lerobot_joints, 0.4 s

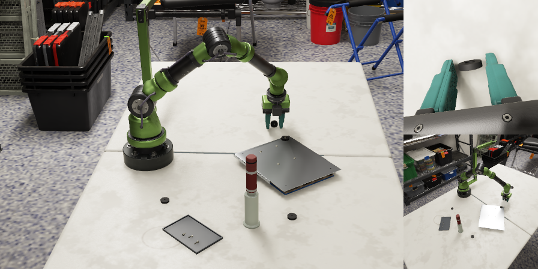R joints 0 47 33 93 -27 49 103, 422 239 16, -4 26 -97, 99 13 -1, 38. Camera 422 -1718 1019, -12 87 -47, 99 11 -4
{"j1.pos": 0.3, "j2.pos": 47.4, "j3.pos": 33.3, "j4.pos": 92.5, "j5.pos": -27.5, "j6.pos": 49.5, "j7.pos": 102.6, "grip.pos": 40}

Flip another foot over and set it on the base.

{"j1.pos": -17.7, "j2.pos": 46.9, "j3.pos": 20.8, "j4.pos": 85.4, "j5.pos": -39.2, "j6.pos": 61.8, "j7.pos": 112.5, "grip.pos": 40}
